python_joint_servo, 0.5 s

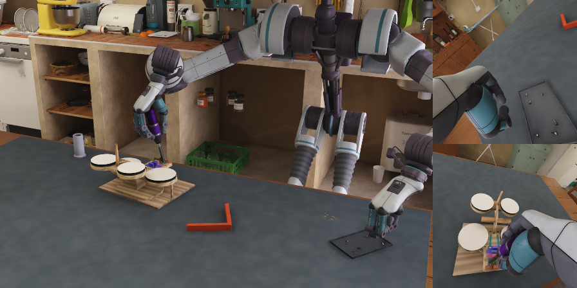R joints 52 61 -12 118 51 -99 65, 641 -428 948, -12 22 -97, 80 -55 -22, 25, tips 22 36 153, 33 81 154, 9 82 154. L joints 72 59 -47 96 66 -56 3, 781 362 830, 0 0 -100, -91 42 0, 0, tips 24 -44 134, 27 -72 136, 9 -54 93. Torso joints 420. Base. Camera 2017 472 1547, -84 -41 -37, -44 90 0
right.servo_j([0.913, 1.062, -0.209, 2.068, 0.891, -1.730, 1.131])
right.gripper.move(0.025)
right.move_thumb(0.022, 0.036, 0.153)
right.move_index(0.033, 0.081, 0.154)
right.move_middle(0.009, 0.082, 0.154)
left.servo_j([1.253, 1.023, -0.812, 1.676, 1.153, -0.983, 0.055])
left.gripper.move(0.000)
left.move_thumb(0.024, -0.044, 0.134)
left.move_index(0.027, -0.072, 0.136)
left.move_middle(0.009, -0.054, 0.093)
torso.move(0.420)
base.move(0.000, 0.000, 0.000)

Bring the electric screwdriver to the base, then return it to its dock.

right.servo_j([0.938, 1.047, -0.232, 2.068, 0.863, -1.782, 1.190])
right.gripper.move(0.010)
right.move_thumb(0.025, 0.065, 0.143)
right.move_index(0.031, 0.067, 0.150)
right.move_middle(0.009, 0.070, 0.149)
